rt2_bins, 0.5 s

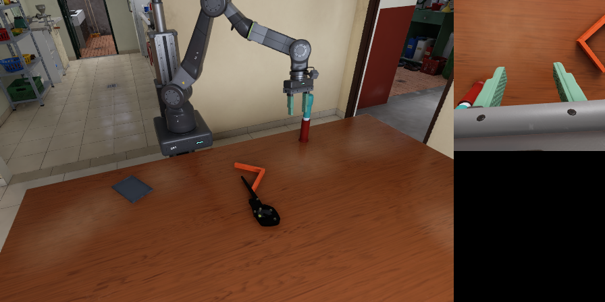R 457 408 238, 20 -5 -98, 14 -99 8, 59. Base. Camera 1301 -164 703, -80 25 -55, 33 94 -4

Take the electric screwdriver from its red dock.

0 71 188 156 131 152 180 111 128 128 128
